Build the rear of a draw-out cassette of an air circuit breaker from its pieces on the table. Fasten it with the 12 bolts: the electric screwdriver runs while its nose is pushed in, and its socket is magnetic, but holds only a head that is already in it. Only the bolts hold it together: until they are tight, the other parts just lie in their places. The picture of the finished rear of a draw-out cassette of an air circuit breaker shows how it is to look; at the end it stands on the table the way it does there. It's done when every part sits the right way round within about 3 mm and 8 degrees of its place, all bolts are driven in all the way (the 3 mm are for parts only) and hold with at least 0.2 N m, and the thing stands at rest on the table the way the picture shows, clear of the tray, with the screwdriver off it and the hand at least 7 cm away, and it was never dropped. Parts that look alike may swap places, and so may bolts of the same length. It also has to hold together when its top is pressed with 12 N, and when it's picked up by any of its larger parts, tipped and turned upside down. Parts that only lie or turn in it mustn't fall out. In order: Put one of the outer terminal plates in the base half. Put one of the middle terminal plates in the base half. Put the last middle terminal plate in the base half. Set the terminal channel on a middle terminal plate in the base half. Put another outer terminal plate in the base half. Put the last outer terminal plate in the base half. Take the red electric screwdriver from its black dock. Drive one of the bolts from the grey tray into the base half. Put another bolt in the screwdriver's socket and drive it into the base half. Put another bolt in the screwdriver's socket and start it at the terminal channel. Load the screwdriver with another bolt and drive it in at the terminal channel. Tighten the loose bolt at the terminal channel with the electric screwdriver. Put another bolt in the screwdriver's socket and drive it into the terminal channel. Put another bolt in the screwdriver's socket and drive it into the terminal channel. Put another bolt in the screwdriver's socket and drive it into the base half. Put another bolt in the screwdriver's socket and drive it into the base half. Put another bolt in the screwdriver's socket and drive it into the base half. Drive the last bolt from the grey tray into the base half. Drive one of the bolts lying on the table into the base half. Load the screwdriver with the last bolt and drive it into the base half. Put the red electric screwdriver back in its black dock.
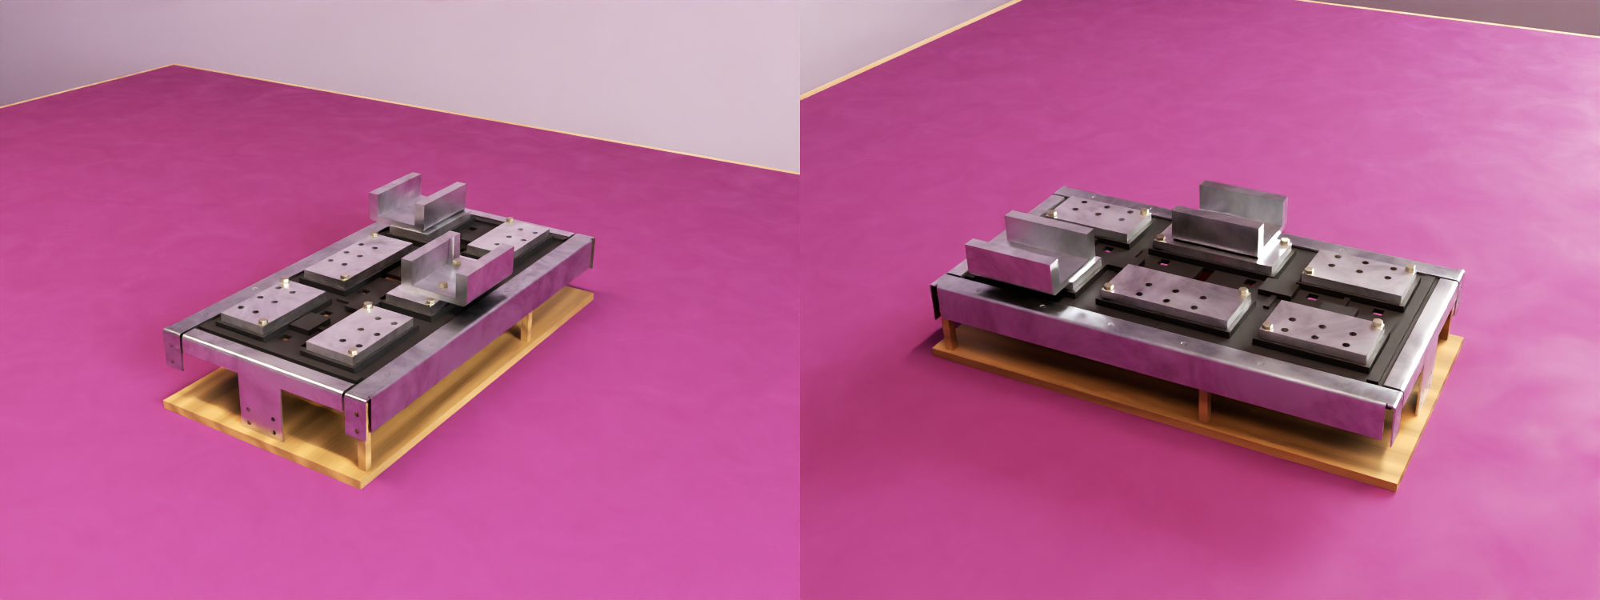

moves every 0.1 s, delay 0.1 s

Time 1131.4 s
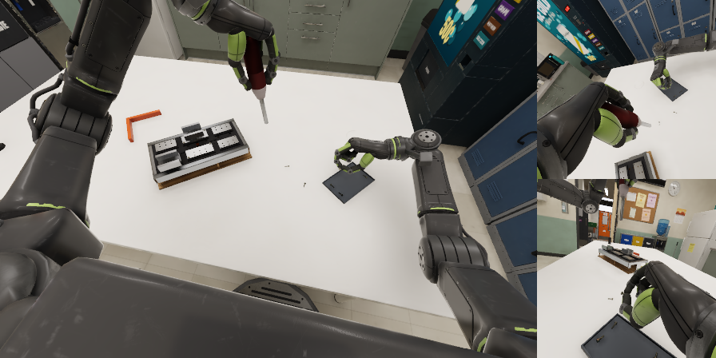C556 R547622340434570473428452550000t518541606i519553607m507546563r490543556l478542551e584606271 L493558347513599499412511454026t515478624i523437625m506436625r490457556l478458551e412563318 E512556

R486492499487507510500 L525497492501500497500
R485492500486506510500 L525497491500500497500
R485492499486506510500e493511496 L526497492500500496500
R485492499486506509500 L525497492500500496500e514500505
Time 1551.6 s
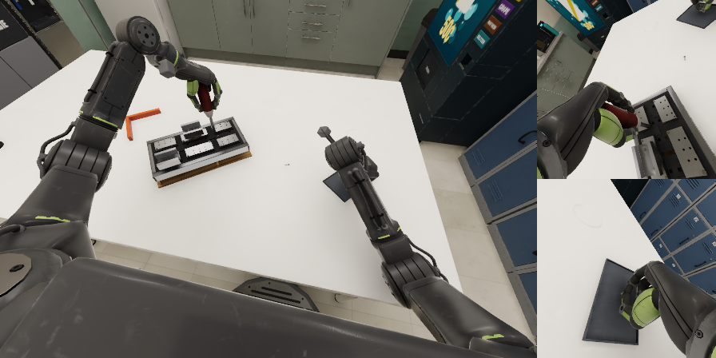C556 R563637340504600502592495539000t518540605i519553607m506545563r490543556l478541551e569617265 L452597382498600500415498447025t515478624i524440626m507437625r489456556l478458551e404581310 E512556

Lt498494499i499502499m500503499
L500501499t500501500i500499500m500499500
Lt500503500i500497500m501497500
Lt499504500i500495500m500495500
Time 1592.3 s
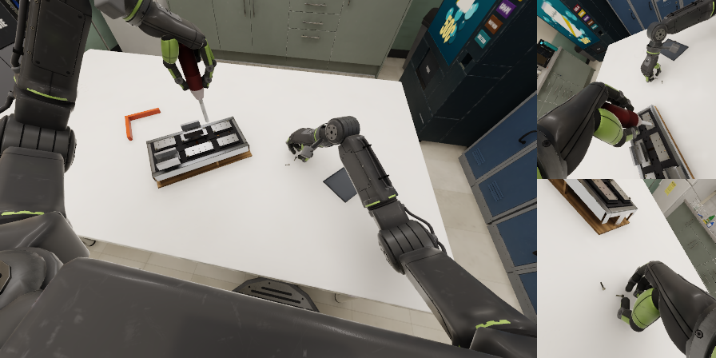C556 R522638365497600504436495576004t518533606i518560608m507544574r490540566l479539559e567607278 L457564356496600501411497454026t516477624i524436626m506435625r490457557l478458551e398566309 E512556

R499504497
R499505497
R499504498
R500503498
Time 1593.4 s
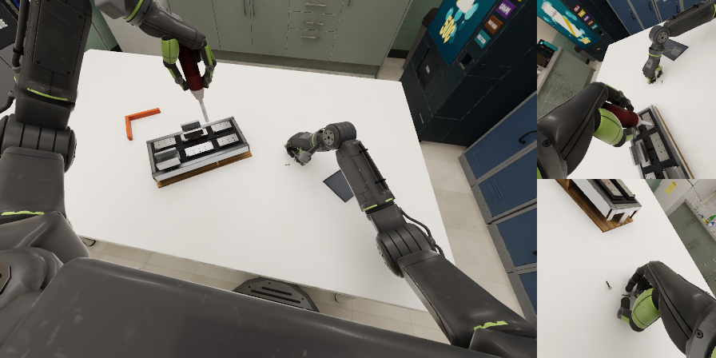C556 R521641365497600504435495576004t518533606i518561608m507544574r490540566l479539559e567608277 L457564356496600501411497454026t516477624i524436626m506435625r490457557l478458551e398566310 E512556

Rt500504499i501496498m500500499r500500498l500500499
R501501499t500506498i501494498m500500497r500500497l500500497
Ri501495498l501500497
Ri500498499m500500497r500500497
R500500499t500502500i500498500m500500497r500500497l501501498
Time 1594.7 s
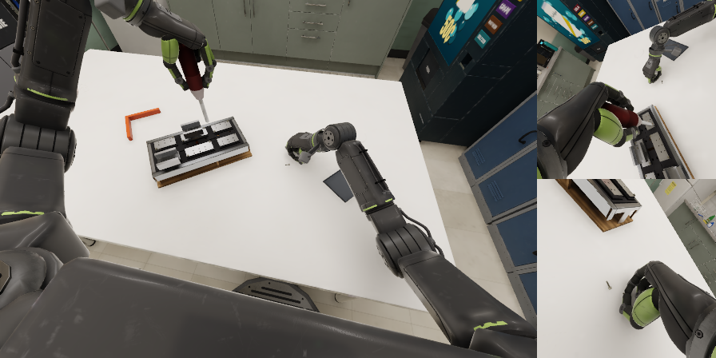C556 R521642365497600505436494576000t518541604i519554606m507544564r490541558l479540552e567609277 L457564356496600501411497454026t516477624i524436626m506435625r490457557l478458551e398566310 E512556

Rr500501499
R501502498t500502499i500497499
Rr500501500
Rt500503499m500500501
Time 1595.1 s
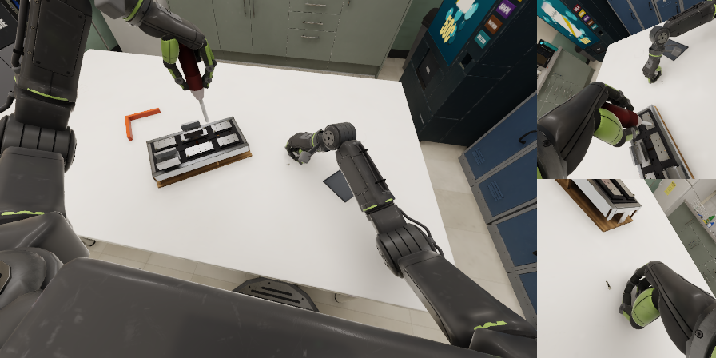C556 R521642365497600505436494576000t518541605i519554606m507545563r490542556l479541551e567609277 L457564356496600501411497454026t516477624i524436626m506435625r490457557l478458551e398566310 E512556

Rt500502500i500498500r500500501l500500501
Rm500500502r500500502
Rm500500502r500499502l500499502
Rm500500502
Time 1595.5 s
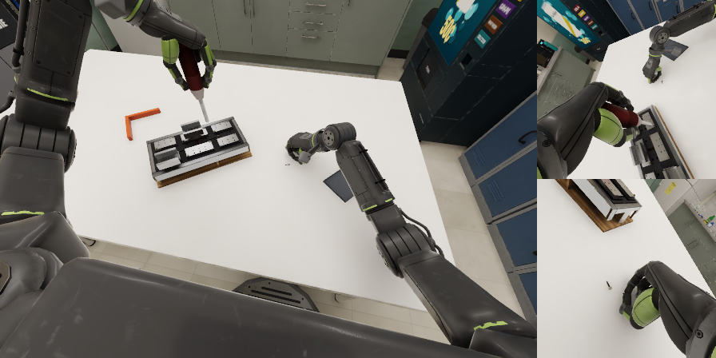C556 R521642365497600505435494576000t518541605i519554606m507544564r490542558l478541552e567609277 L457564356496600501411497454026t516477624i524436626m506435625r490457557l478458551e398566310 E512556

R501501499m500500502
R501498498r500500501
R502494498
R502490499i501497498
R501488499t501503499i501496498m500500499r500500499
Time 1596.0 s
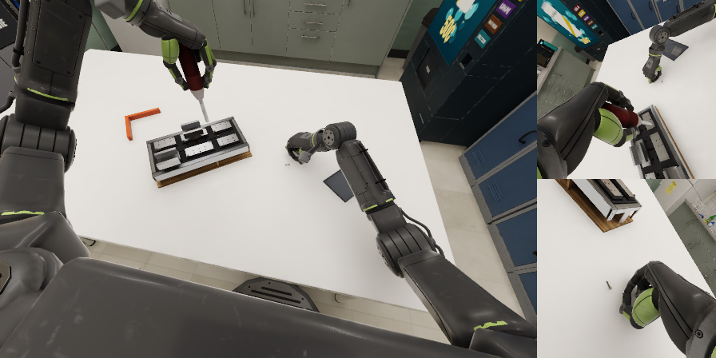C556 R521641364497600504435495576000t518541605i519554607m507544567r490542559l478540553e567608277 L457564356496600501411497454026t516477624i524436626m506435625r490457557l478458551e398566309 E512556

R500490498t501504498m500500498r500501498l500501499
R500494499m500500497l500501498
Ri500496497r500501498
hold
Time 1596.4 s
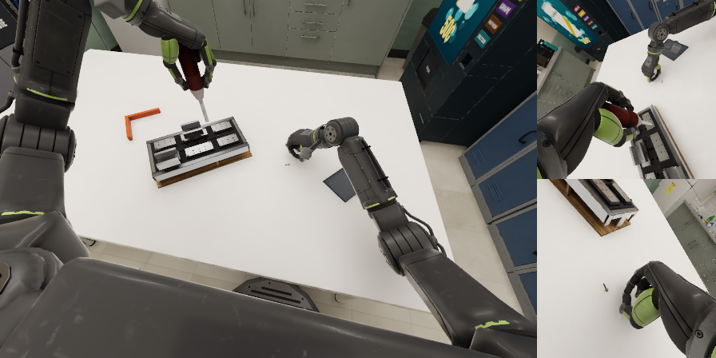C556 R521638364497600504436495576000t518541605i519554607m507544565r490542558l478541552e567608278 L457564356496600501411497454026t516477624i524436626m506435625r490457557l478458551e398566310 E512556

Rm500501499
Rr500501499
hold
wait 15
R505498496500497500500i501495497
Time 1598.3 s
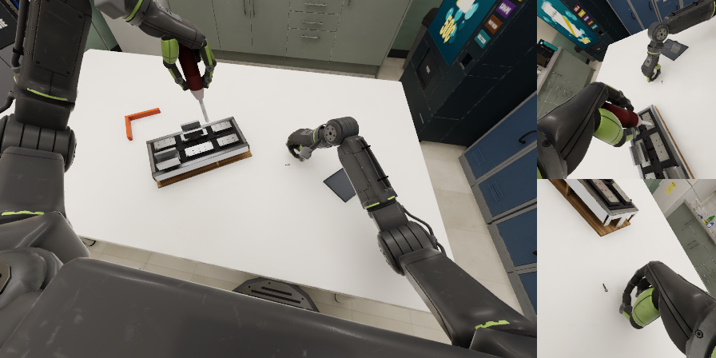C556 R521638364497600504436495576000t518541605i519554607m507545563r490543556l478541551e567608278 L457564356496600501411497454026t516477624i524436626m506435625r490457557l478458551e398566309 E512556

R511498492500493500500
R517498490500489500500
R521499488500485500500
R524498487500483500500
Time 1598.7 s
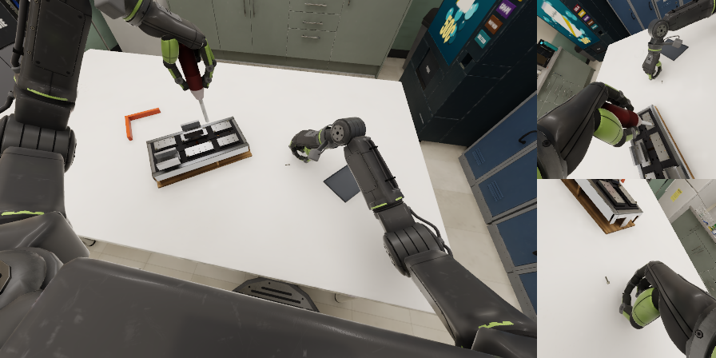C556 R525637362497600504429495570000t518541605i519554607m507545563r490543556l478541551e571607277 L457564356496600501411497454026t516477624i524436626m506435625r490457557l478458551e398566309 E512556

R524499487500484500500
R524499487500485500500
R524499487499486500500
R524499487499487500500
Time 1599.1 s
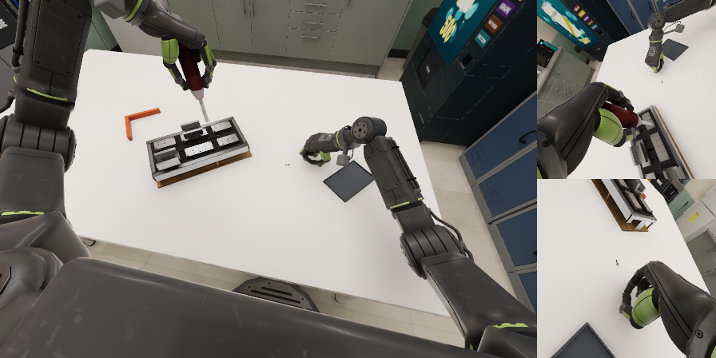C556 R534637356497600503414495551000t518541605i519554607m507545563r490543556l478541551e578606275 L457564356496600501411497454026t516477624i524436626m506435625r490457557l478458551e398566309 E512556

R523500487500487500500
R523500486500487500500
R523500485499486500500
R524500486499486500500
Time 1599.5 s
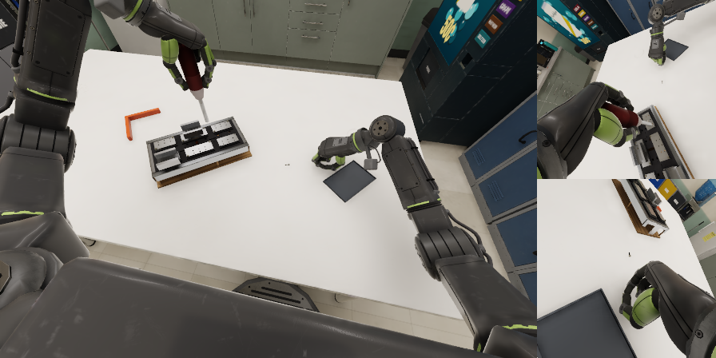C556 R544638351497600502406496533000t518541605i519554607m507545563r490543556l478541551e584604273 L457564356496600501411497454026t516477624i524436626m506435625r490457557l478458551e397566309 E512556

R525500487500486500500
R524500487500485501500t500503498
R524500486500484501500
R522500487500484500500
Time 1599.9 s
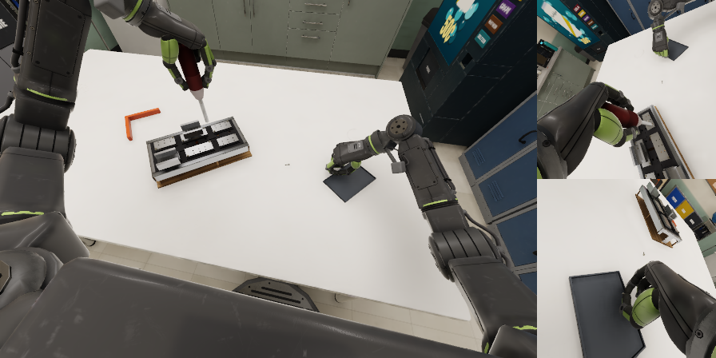C556 R555638345496600501401496511000t518541605i519553607m507545563r490543556l478541551e589601273 L457564356496600501411497454026t516477624i524436626m506435625r490457557l478458551e397566309 E512556

R520501488500486500500
R514502492499490500500t500504499
R507504495t500503499i501496498
R501503498t500501499i500498499
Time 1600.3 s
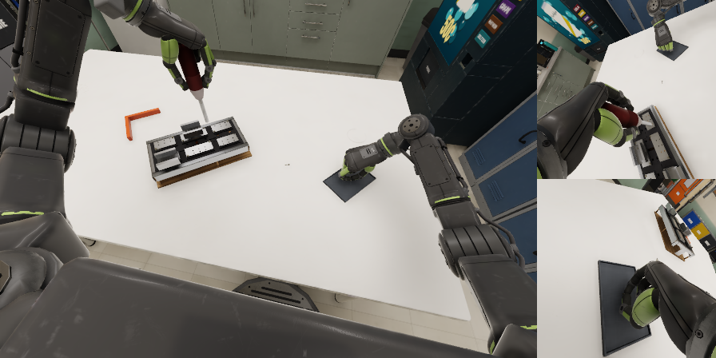C556 R563639341495600500400495491000t518540605i519553607m507545563r490543556l478541551e592598273 L457564356496600501411497454026t516477624i524436626m506435625r490457557l478458551e397566309 E512556

R500502499t500499500i500501500
Rt500497500i500503500
Rt500497500i500504500
Rt500497500i499504500m500499503r500499502l500500501
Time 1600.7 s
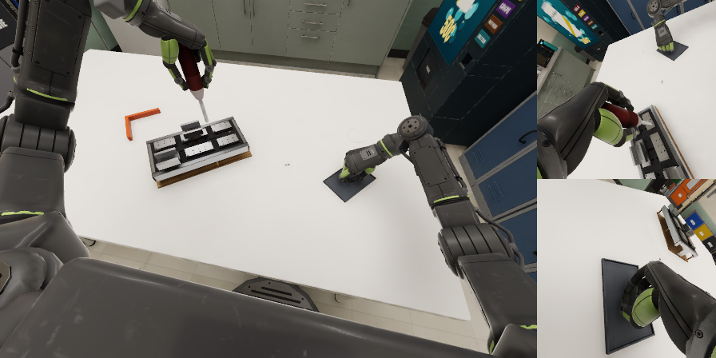C556 R563641341496600500401496490000t518540605i519554607m507545563r490543556l478541551e591598273 L457564356496600501411497454026t516477624i524436626m506435625r490457557l478458551e397566309 E512556

Rm500499506r500498506l500499504
Rt500498501r500499504l500499503
Rt500498501i500501501m499500506r500497504l501498505
R500497499m499500502r500498504l501499504
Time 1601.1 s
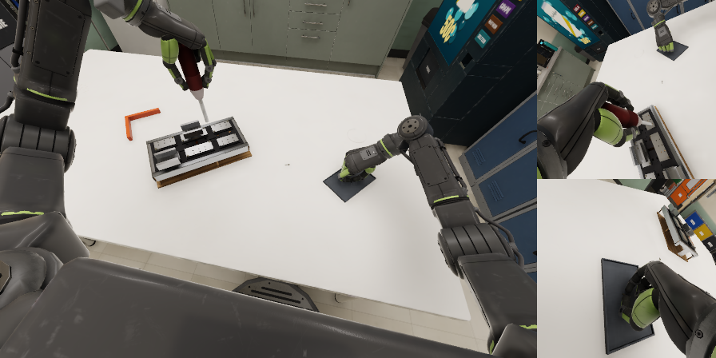C556 R563640341496600500401496491000t518537606i518558607m507544568r490542561l478540554e591598273 L457564356496600501411497454026t516477624i524436626m506435625r490457557l478458551e397566309 E512556

R500495499m500500502r500499504l501499504
R500492499m500500502r500501503
R501491499501499500500r500500502
R501492499m500500502l500500501
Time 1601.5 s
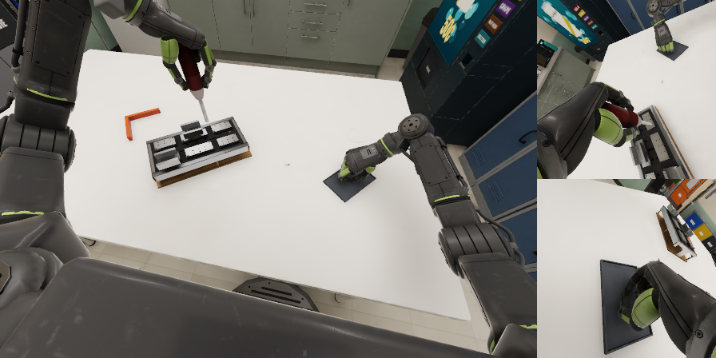C556 R563639341496600500401496491001t518535606i518559608m506544571r490540565l479539559e592598273 L457564356496600501411497454026t516477624i524436626m506435625r490457557l478458551e397566309 E512556

R501496499500500500500m500500502
hold
hold
hold
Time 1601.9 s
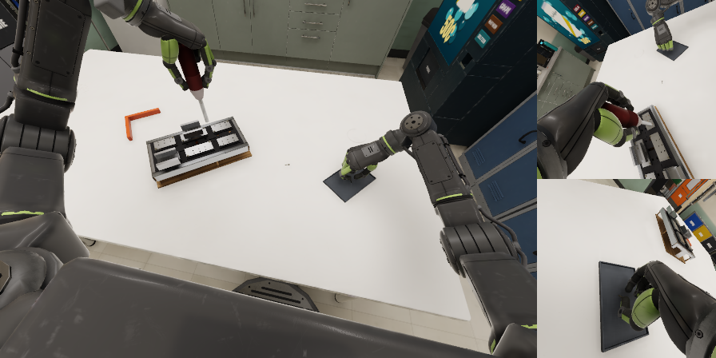C556 R563637341496600500401496490002t518535606i518559608m506544574r490540566l479539560e592598274 L457564356496600501411497454026t516477624i524436626m506435625r490457557l478458551e397566309 E512556

hold
R500499498
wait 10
R500499499500501500500i500501500
R500498499500502500500
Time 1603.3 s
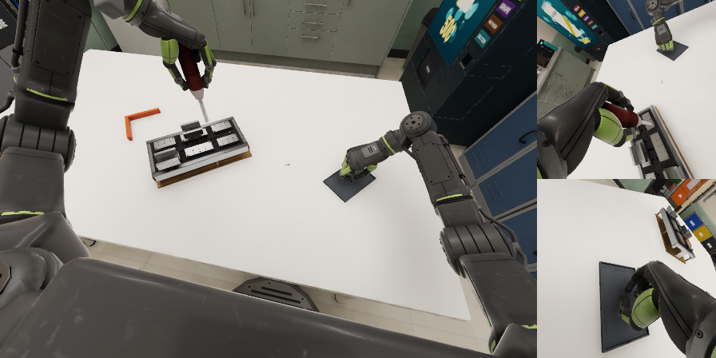C556 R563637341496600500401496490002t518535606i518559608m506544574r490540566l479539560e592598273 L457564356496600501411497454026t516477624i524436626m506435625r490457557l478458551e397566309 E512556

R501497499500508500500t500499500
R501496498500517499500
R501495497499527499500
R500495497499537499500
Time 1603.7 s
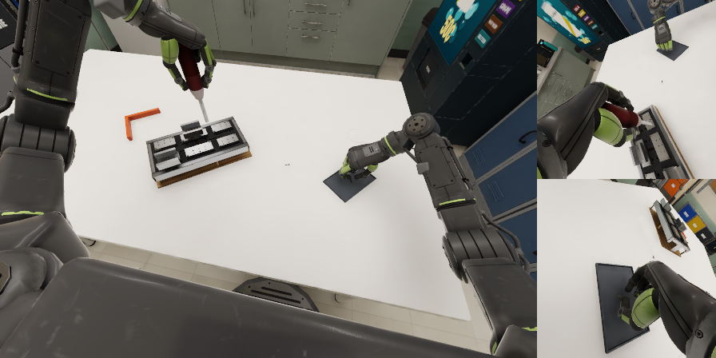C556 R563637341496600500400496499002t518535606i518560608m506544574r490540566l479539560e594600270 L457564356496600501411497454026t516477624i524436626m506435625r490457557l478458551e397566309 E512556

R501495497500543499500
R501494497500544499500
R501494497500545499500i500501500
R500495498500546499500
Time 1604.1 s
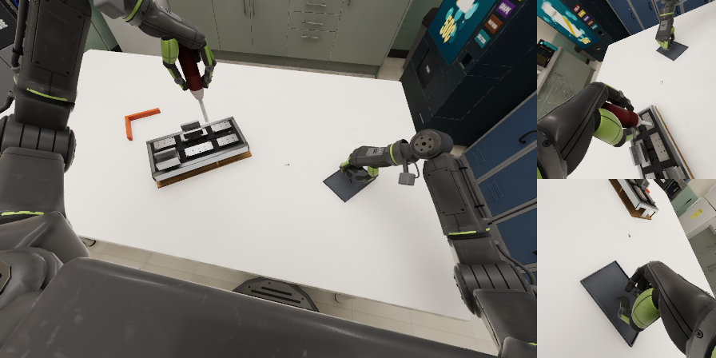C556 R564634340498600501419498559003t518534606i518560608m506544574r490540566l479539560e597607257 L457564356496600501411497454026t516477624i524436626m506435625r490457557l478458551e397566310 E512556

R500496498500546500500t500499500
R500496498500545500500
R500497497500545499500e474518497
R500498497500546499500
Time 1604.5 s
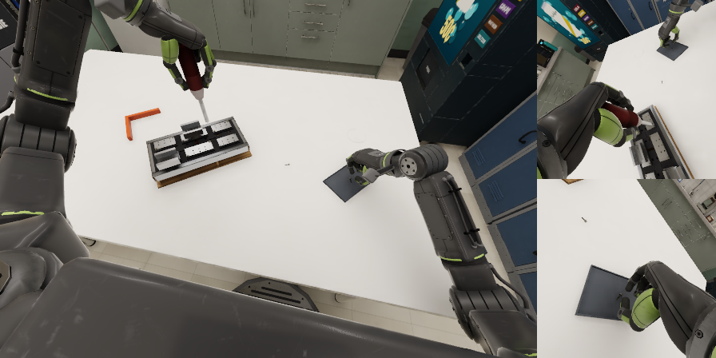C556 R564633340499600502474498597004t518533606i519561608m506544574r490540566l479539560e594613250 L457564356496600501411497454026t516477624i524436626m506435625r490457557l478458551e397566310 E512556

R500499497500546499500
R501500497500545498500
R501501497501545498500
R500503497501545499500
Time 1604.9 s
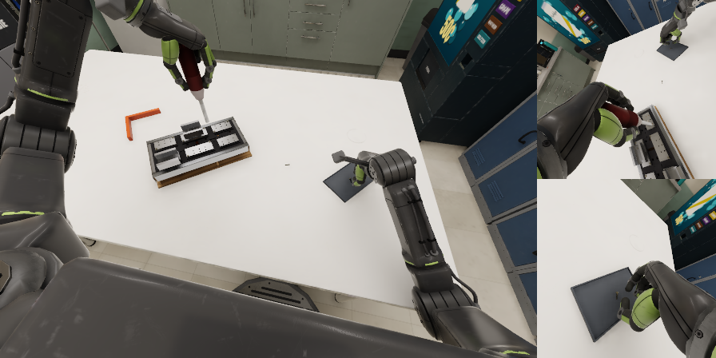C556 R565633339501600502541497591004t518533606i519561608m506544574r490540566l479539560e580620252 L457564356496600501411497454026t516477624i524436626m506435625r490457557l478458551e398566310 E512556

R500504498500541499500
R500505498500533499500
R499505498500522499500
R499503498500511499500
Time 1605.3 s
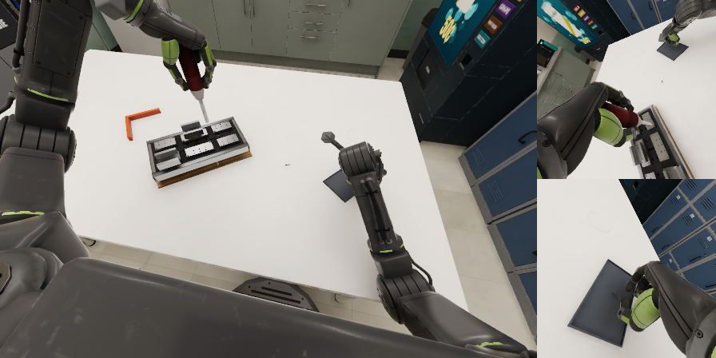C556 R565634338503600503585495553004t518533606i519561608m506544574r490540566l479539560e566622258 L457564356496600501411497454026t516477624i524436626m506435625r490457557l478458551e398566310 E512556

R500501499499504500500
hold
hold
R500499498500500500500
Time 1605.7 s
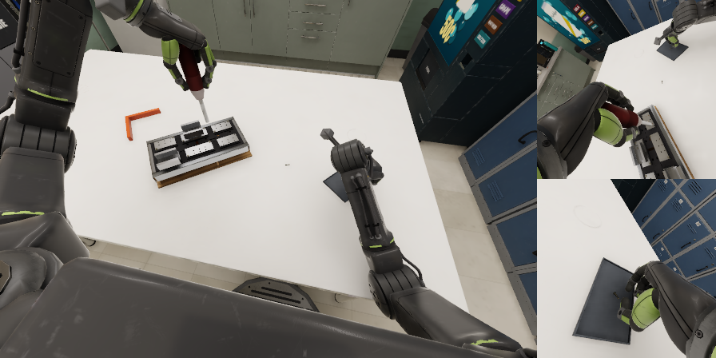C556 R565635338504600502590495544004t518533606i519561608m506544574r490540566l479539560e563621260 L457564356496600501411497454026t516477624i524436626m506435625r490457557l478458551e398566310 E512556

hold
hold
R501500499
hold
hold
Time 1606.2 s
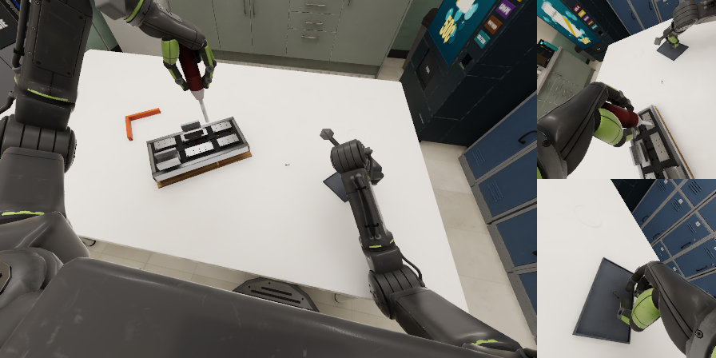C556 R565635338504600502590495544004t518533606i519561608m506544574r490540566l479539560e563621260 L457564356496600501411497454026t516477624i524436626m506435625r490457557l478458551e398566310 E512556

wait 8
R500500500
R500502501500501500500 Lt501486497
R499505502500502500500
R498508503501503500500e498500502
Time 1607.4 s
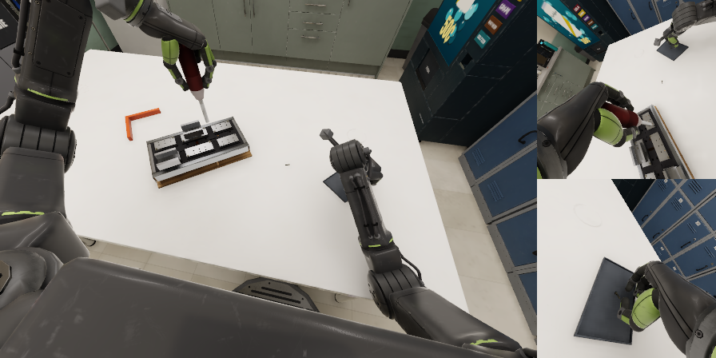C556 R565636338504600502590495543004t518533606i519561608m506544574r490540566l479539560e562621260 L457564356496600501411497454026t516477624i524436626m506435625r490457557l478458551e398566310 E512556

R498509503501503500500
R500508502
R500505500500501500500
hold
